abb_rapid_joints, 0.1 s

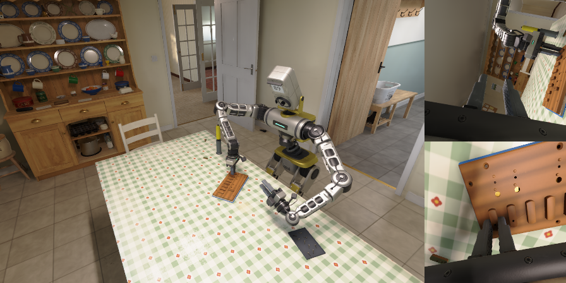R joints 105 29 -127 111 -87 57 -42, 384 -118 32, 0 0 -100, 87 49 0, 11. L joints 51 58 -76 73 10 85 151, 444 218 178, 0 -94 35, 0 -35 -94, 28. Torso joints 345. Base. Camera 1137 885 936, -46 -76 -47, -84 54 -5
T_ROB_R: MoveAbsJ [104.5,28.6,-127.2,110.9,-87.5,57.5,-41.9], vmax, fine, tool0;
T_ROB_R: g_MoveTo 11.3;
T_ROB_L: MoveAbsJ [50.5,57.7,-75.7,72.9,10.2,85.0,151.4], vmax, fine, tool0;
T_ROB_L: g_MoveTo 27.8;
Set_torso [345.1];
Set_base [0.0,0.0,0.0];

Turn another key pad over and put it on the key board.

T_ROB_R: MoveAbsJ [104.3,28.6,-127.6,110.8,-88.4,57.1,-41.5], vmax, fine, tool0;
T_ROB_R: g_MoveTo 25.3;
T_ROB_L: MoveAbsJ [50.6,57.7,-75.8,72.8,10.2,85.0,151.6], vmax, fine, tool0;
Set_base [-0.1,0.0,0.0];
